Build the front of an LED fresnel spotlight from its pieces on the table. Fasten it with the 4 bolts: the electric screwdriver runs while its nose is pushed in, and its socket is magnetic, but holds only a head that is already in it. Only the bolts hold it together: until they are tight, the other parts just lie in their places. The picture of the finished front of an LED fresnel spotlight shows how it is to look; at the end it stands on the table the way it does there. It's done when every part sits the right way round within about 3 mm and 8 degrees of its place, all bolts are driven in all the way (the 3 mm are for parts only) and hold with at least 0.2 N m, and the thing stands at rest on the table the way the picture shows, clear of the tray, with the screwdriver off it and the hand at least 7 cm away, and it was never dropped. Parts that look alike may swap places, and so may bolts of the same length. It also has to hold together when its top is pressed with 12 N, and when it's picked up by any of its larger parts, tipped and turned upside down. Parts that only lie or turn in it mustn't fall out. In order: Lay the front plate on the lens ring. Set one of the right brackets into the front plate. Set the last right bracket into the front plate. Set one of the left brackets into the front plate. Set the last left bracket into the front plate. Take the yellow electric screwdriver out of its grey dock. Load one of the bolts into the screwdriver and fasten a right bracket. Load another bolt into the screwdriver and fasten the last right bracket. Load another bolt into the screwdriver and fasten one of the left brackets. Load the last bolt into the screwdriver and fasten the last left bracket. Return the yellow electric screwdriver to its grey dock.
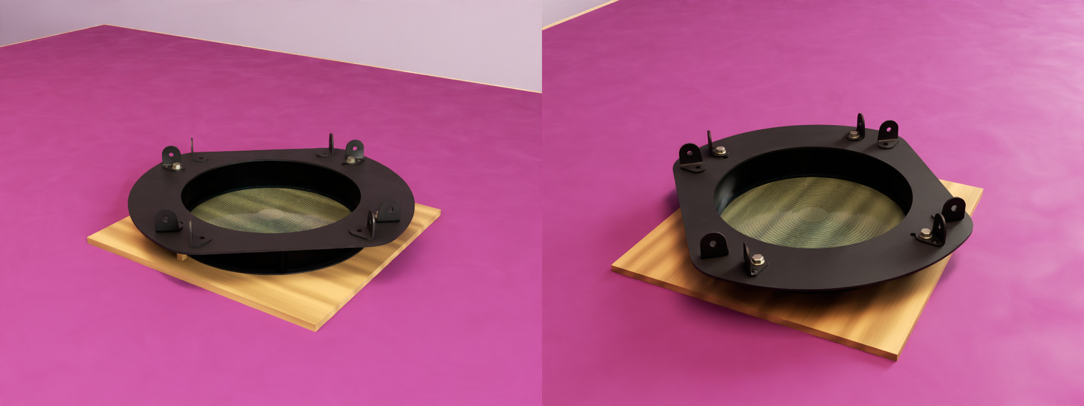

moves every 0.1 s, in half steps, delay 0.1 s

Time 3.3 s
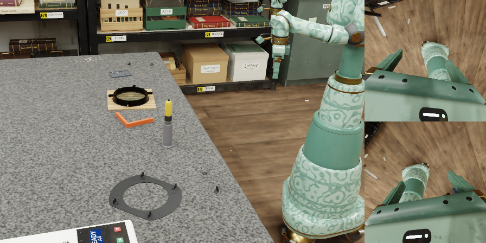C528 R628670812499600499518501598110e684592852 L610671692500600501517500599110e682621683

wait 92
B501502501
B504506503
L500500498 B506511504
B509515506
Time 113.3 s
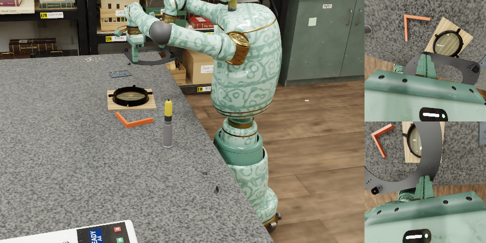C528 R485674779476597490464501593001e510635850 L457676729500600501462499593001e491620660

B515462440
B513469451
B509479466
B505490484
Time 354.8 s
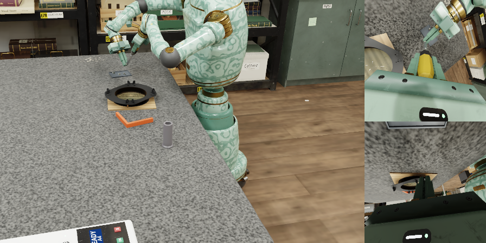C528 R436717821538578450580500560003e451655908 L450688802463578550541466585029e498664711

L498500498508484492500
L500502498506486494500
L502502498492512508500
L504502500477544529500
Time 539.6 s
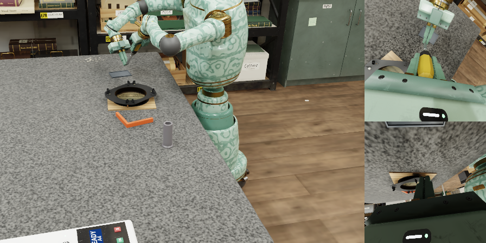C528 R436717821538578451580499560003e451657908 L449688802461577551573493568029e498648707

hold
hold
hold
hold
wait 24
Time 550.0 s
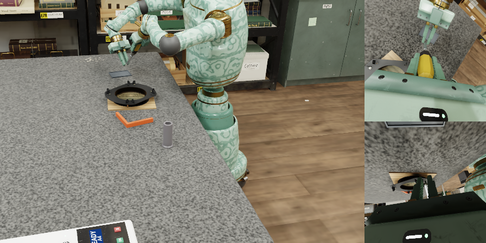C528 R436716821538578451580499560013e452657908 L449688802461578550573493568029e498648707

R487472517 L507478446492500492500
R491478512 L500488422483500487500
R496488506 L495494402477500483500
L491494392475500481500
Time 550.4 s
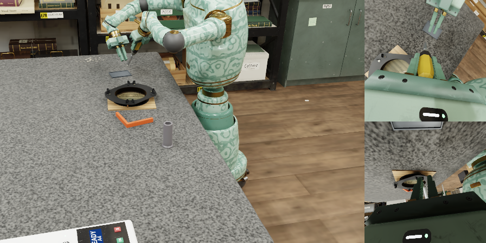C528 R434711824538578451580499560013e452654910 L451684792465582545573493568029e503642702

L488494390475500479500
L489494392473500479500
L489492392473500481500
L488494390473498481500
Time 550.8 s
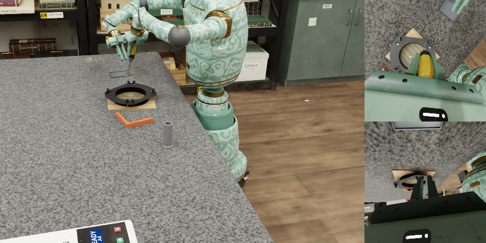C528 R433711824538578451580499560013e452654910 L449683769479593529572495569029e508635698

L488494388473498479500
L489496394473500481500
L491498402475500481500
L494504422479500485500
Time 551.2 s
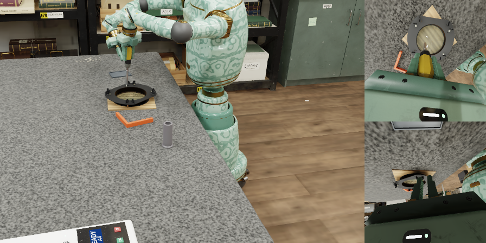C528 R433711824538578451580499560013e452654910 L446683746492599511572498570029e509630698

L498512454488500491500
L499518482
L502514494498500500500
L502508498
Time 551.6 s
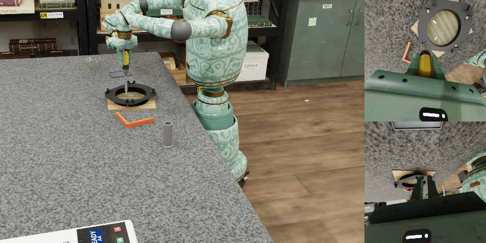C528 R433711824538578451580499560013e452654910 L445685735500600501572499570029e509630698

hold
hold
hold
hold
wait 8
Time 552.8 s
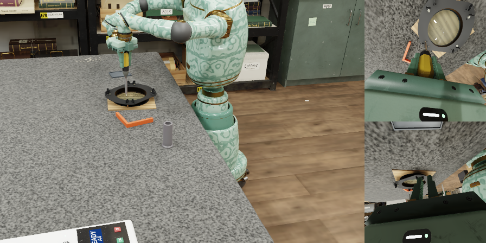C528 R433711824538578451580499560013e452654910 L445687735500600501571500570029e509631698

hold
hold
hold
hold
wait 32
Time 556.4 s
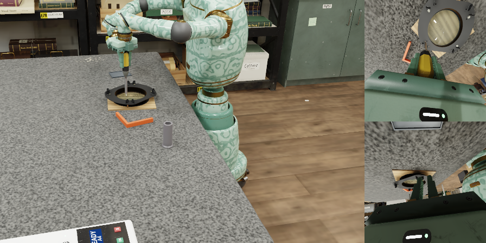C528 R433711824538578451580499560013e452654910 L445687735500600501571500570029e509631698

hold
hold
hold
hold
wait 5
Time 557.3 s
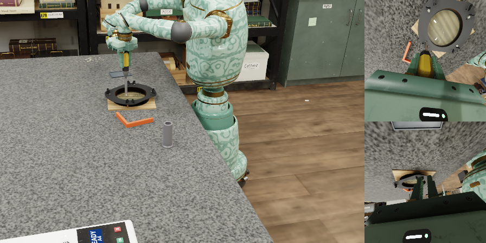C528 R433711824538578451580499560013e452654910 L445687735500600501571500570029e509631698

hold
hold
hold
hold
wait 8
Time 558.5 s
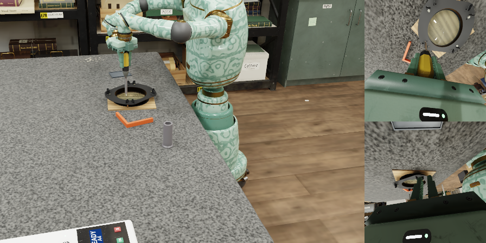C528 R433711824538578451580499560013e452654910 L445687735500600501571500570029e509631698

hold
hold
hold
hold
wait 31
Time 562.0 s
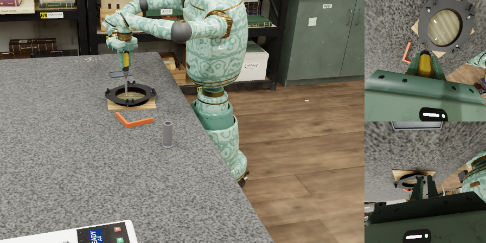C528 R433711824538578451580499560013e452654910 L445687735500600501571500570029e509631698

hold
hold
hold
hold
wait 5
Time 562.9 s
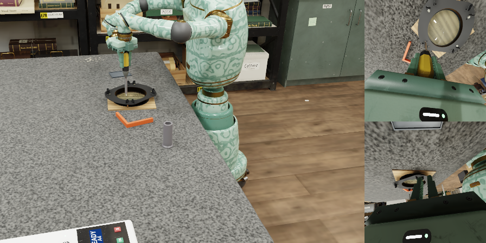C528 R433711824538578451580499560013e452654910 L445687735500600501571500570029e509631698

hold
hold
hold
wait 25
L502506500
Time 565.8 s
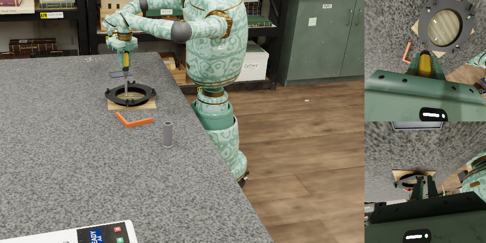C528 R433711824538578451580499560013e452654910 L445687735500600501571500570029e509631698

L502518500
L502524498
L502524498
L504520500
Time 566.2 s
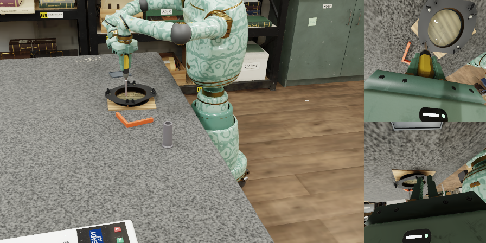C528 R433711824538578451580499560013e452654910 L445690734500600501571500570029e509633698

L502514500
L502508500
L502506500
hold
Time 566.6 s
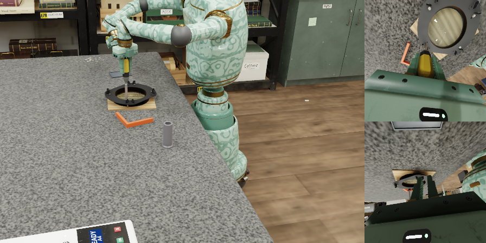C528 R433711824538578451580499560013e452654910 L446694734500600501571500570029e509635698

L502500500
L500500502
hold
hold
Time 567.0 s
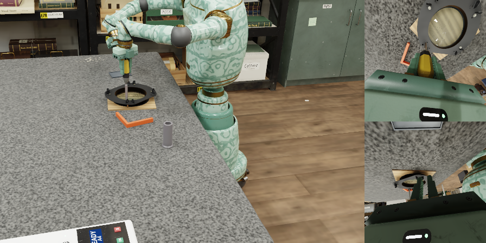C528 R433711824538578451580499560013e452654910 L446695734500600501572500570029e509635698

L500496500
L498496498
L500498498
L502498496
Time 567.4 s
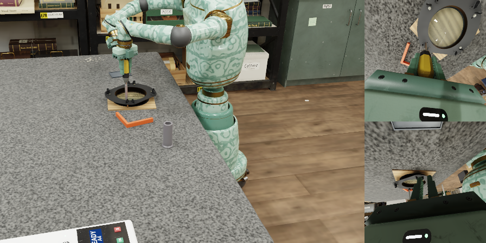C528 R433711824538578451580499560013e452654910 L445695734500600501572499570029e508635698

L504498496
L506498498
L506498502
L504498504
